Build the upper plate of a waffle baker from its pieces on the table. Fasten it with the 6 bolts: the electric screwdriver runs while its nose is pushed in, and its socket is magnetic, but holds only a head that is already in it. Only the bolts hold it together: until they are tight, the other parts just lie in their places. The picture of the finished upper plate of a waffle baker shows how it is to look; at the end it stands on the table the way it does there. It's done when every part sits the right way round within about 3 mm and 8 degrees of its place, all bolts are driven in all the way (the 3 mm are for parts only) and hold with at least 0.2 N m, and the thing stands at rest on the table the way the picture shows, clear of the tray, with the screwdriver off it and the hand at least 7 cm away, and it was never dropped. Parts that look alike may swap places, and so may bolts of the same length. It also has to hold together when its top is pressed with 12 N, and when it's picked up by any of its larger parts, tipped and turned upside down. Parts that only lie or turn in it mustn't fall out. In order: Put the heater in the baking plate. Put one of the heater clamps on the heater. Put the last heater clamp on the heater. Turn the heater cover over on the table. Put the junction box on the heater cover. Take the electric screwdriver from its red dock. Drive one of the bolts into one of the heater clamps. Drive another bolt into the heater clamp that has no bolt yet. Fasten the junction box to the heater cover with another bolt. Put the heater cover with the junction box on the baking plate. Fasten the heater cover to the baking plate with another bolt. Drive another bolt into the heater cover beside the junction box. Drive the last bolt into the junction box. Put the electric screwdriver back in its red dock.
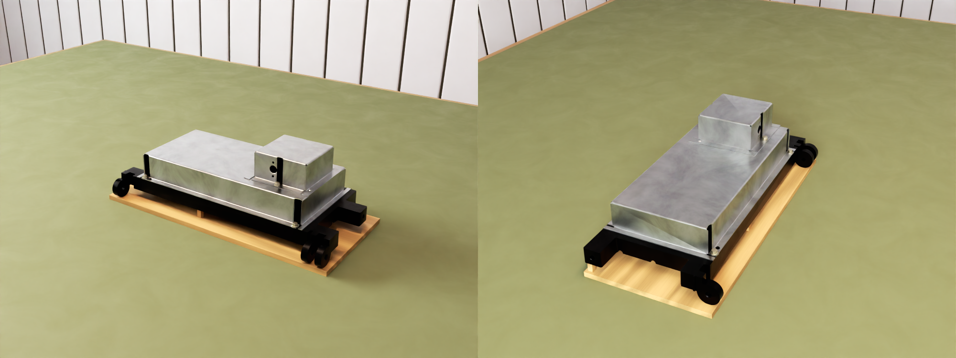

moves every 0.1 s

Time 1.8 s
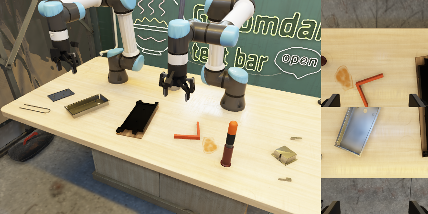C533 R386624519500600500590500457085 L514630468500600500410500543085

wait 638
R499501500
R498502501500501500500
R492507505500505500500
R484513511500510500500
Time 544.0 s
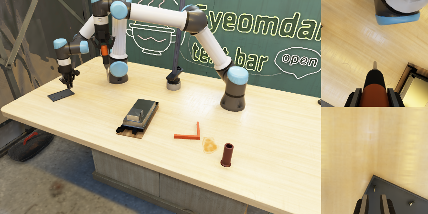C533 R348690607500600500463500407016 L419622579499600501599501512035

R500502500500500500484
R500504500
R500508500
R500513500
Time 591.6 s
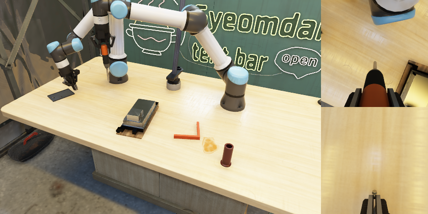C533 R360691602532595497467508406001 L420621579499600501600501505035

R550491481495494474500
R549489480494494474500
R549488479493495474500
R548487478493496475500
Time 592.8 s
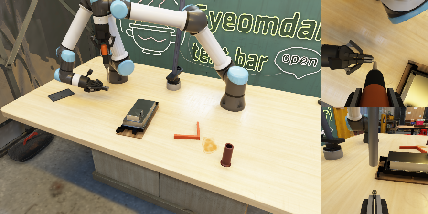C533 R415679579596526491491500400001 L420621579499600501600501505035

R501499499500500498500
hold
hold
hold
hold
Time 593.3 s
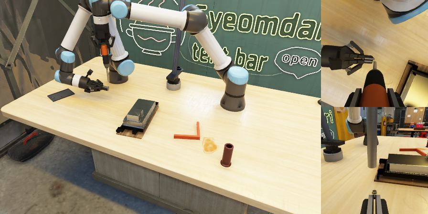C533 R415679579597524491491500400001 L420621579499600501600501505035

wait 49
L500499499
R499500498 L499499497
R498500494 L497499494
R495501488 L494499488
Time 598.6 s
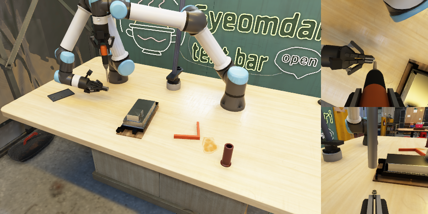C533 R415679577597524491491500400001 L419621577499600501600501505035

R493501483 L491499482
R492500483 L489499482
R493499486 L490499486
R496499492 L495499491
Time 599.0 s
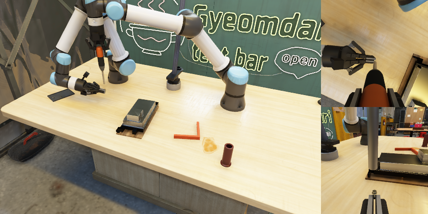C533 R411679570597525492491500400001 L415621570499600501600501505035

R498500498 L498499495
hold
hold
hold
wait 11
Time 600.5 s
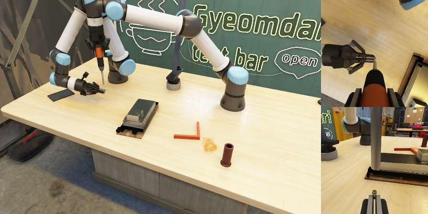C533 R411679570597524491491500400001 L414621569499600501600501505035

hold
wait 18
L501501500
L502504500
L502509501500501502500
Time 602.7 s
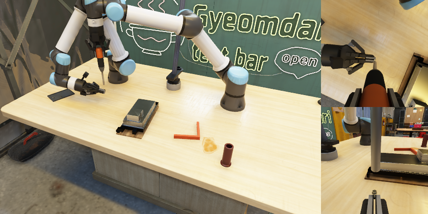C533 R411679570597524491491500400001 L415622569499600501600501505035

L504514501500501503500
L505516501500501503500
L504512500
R500499500 L502506500500500501500
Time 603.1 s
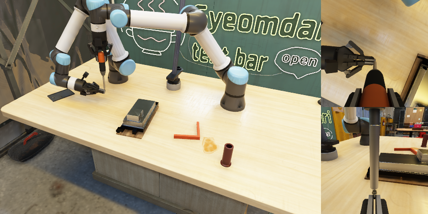C533 R411679570597524491491500400001 L416629570495600501600505503035

L501502500
hold
hold
hold
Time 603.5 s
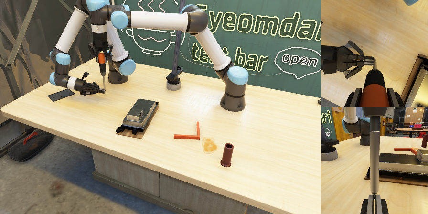C533 R411679570597524491491500400001 L416630570495600501600505504035

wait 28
L499499500
L499500500
L499500500500497500500
L500500500500493500500
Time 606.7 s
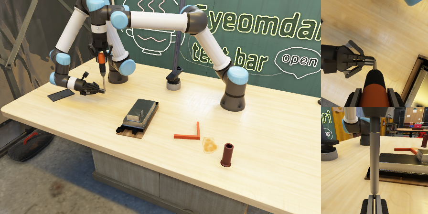C533 R411679570597524491491500400001 L416630570495600501600505505035

L500500500500492500500
L500500500500493501500
L500500500500500500500
L500500501499510500500
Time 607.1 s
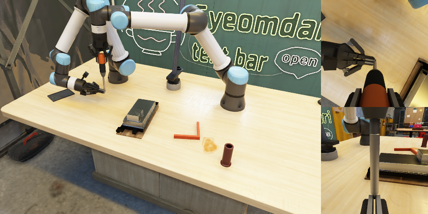C533 R411679570597524491491500400001 L416630570495600501599505510035

L499500501499515500500
L499500500499516500500
L500500499500507500500
L500500499500498501500
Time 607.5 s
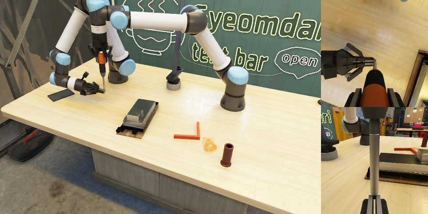C533 R411679570597524491491500400001 L416630570495600501600505495035

L500500500500495501500
L500500500
hold
L500500500500500500500
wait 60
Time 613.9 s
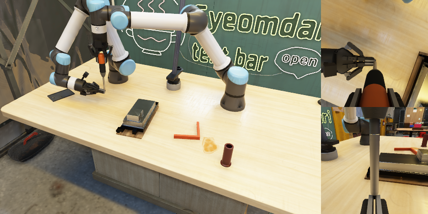C533 R411679570597524491491500400001 L416630570495600501600505498035

R500499500500500499505
R500500500500500500500
hold
hold
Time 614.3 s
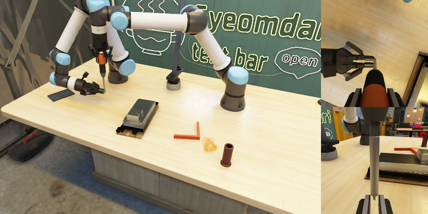C533 R411679570597524491491500400011 L416631570495600501600505498035

L500497500
R499500500 L500495500
R496501501 L502492500
R488502502500500502500 L508491499500503500500
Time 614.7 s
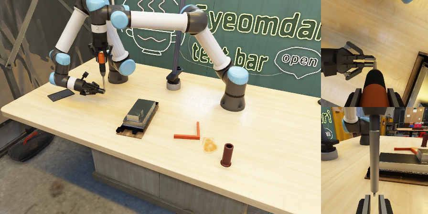C533 R411679570597524491491500400011 L416630570495600501600505498035

R479502503501501505505 L515491497500506500500
R467502506503501510500 L527494495499510499500
R457502509504501516500 L540499494499514498500
R452503510505501520500 L546504493499517498500
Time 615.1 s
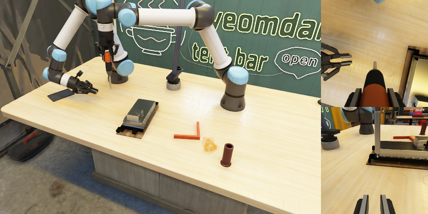C533 R397680573592539491489502401016 L428628568496600501599504483035

R451505510506502522500 L547507492499518498500
R451507512506502523500 L548509493499518497500
R450508514506502524500 L550508495499518497500
R450509514506503525500 L546507496499517497500
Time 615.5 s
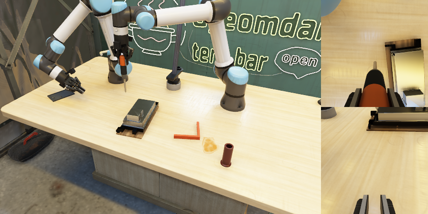C533 R375683578574566492484506401016 L449632565499600500590501457035

R450508513506503525500 L540508496500515497500
R450507513505503525500 L528509497500510498500
R449506513505503525500 L516508498500506499500
R450505513505504525500 L506504499
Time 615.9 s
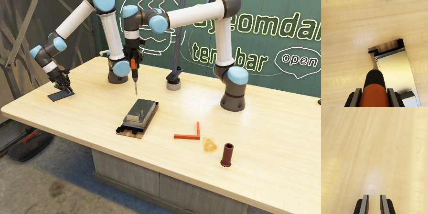C533 R356685583550586495478507403016 L461636564501600500583499444035

R451505512504504525500 L500501499
R453505512503504524500 L499500500
R455506511503504523500
R462506509502503519500
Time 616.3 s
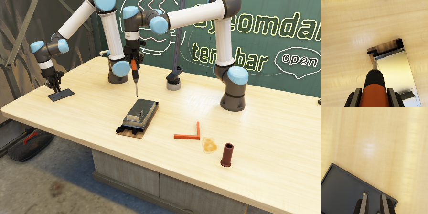C533 R332688589514599498469503405016 L462637563502600500582499443035

R472509506502502514500
R484508503501501509500
R494505501
R499501500500500502500
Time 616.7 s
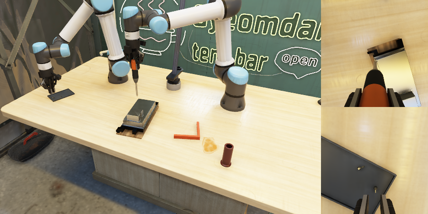C533 R324690591501600499467500406016 L462637563502600500582499443035

hold
hold
hold
hold
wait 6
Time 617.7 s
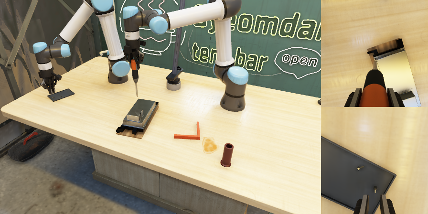C533 R324691591500600499467499406016 L462637563502600500582499443035

hold
hold
hold
hold
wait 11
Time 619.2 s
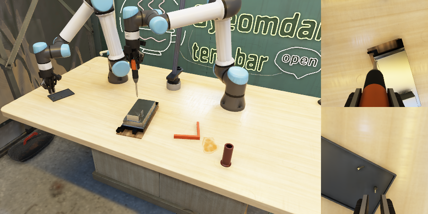C533 R324691591500600499467499406016 L462637563502600500582499443035

hold
hold
hold
hold
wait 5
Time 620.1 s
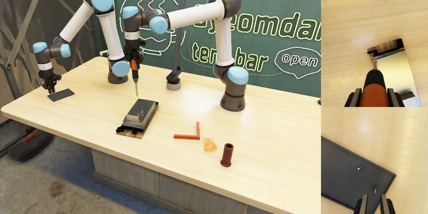C533 R324691591500600499467499406016 L462637563502600500582499443035

hold
hold
hold
hold
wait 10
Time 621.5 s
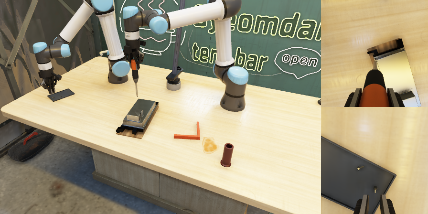C533 R324691591500600499467499406016 L462637563502600500582499443035

hold
hold
hold
hold
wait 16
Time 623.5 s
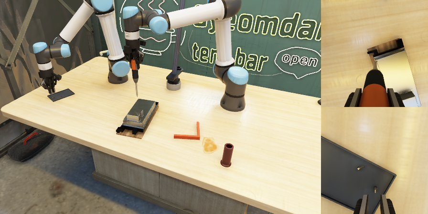C533 R324691591500600499467499406016 L462637563502600500582499443035

R500501500500500500484
R500503500
R500506500
R499510500
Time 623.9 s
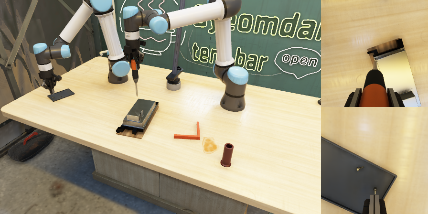C533 R324692591500600499467499406000 L462637563502600500582499443035

R499514501501500501500
R499513500
R500509499
R500504500
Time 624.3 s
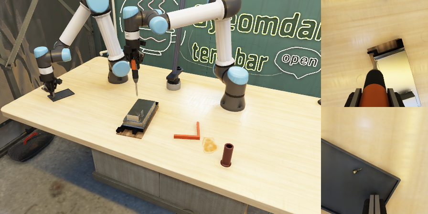C533 R324697591499600500467500406000 L462637563502600500582499443035

R500502500
R500501500
hold
hold
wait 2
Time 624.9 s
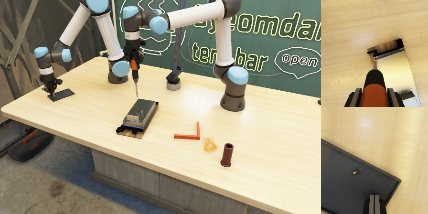C533 R324698591499600500467500406000 L462637563502600500582499443035

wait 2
R500501500
hold
R500501500
R500501500
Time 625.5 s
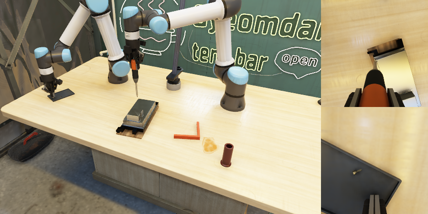C533 R324698591499600500467500406000 L462637563502600500582499443035

hold
R500501500
R501501500
R503501499
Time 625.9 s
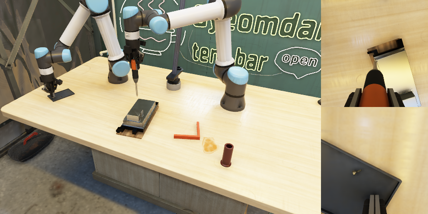C533 R324698591499600500467500406000 L462637563502600500582499443035

R506501499
R507501499
R508501499
R509501499
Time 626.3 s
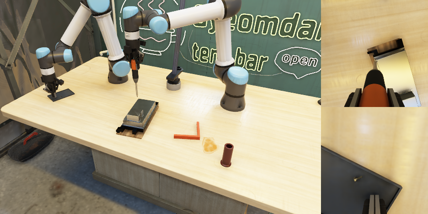C533 R327698591499600500467500406000 L462637563502600500582499443035

R509501499
R508501498
R506501499
R504501499
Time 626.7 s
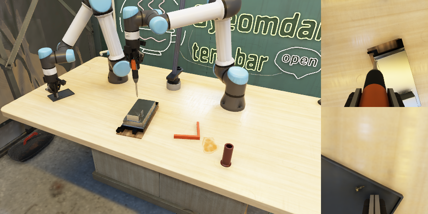C533 R330698590499600500467500406000 L462637563502600500582499443035

hold
hold
hold
hold
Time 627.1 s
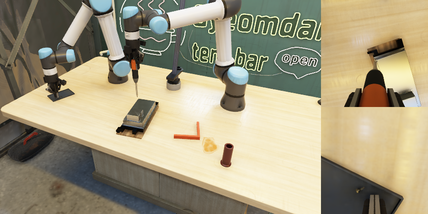C533 R330698590499600500467500406000 L462637563502600500582499443035

hold
hold
hold
hold
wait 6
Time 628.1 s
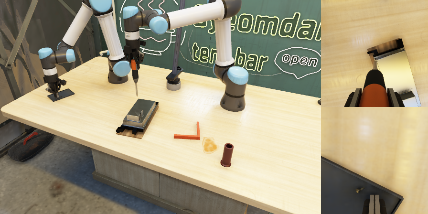C533 R330698590499600500467500406000 L462637563502600500582499443035

hold
hold
R500500500
R500499501
R499496501500500500516
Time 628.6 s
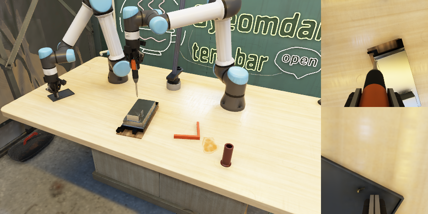C533 R330698590499600500467500406000 L462637563502600500582499443035

R498490501
R497486502
R495488502500501499500
R494493501
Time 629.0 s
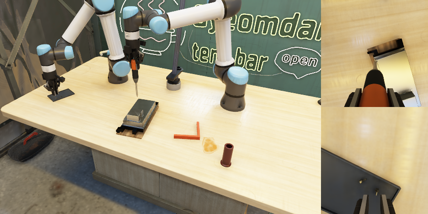C533 R329693591500600500466500406016 L462637563502600500582499443035

R495497500
R498501500
hold
hold
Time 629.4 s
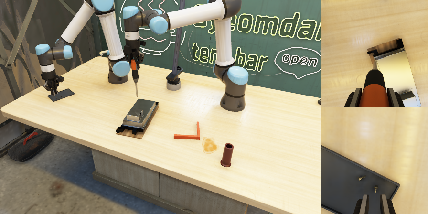C533 R328693591500600500466500406016 L462637563502600500582499443035

hold
hold
hold
hold
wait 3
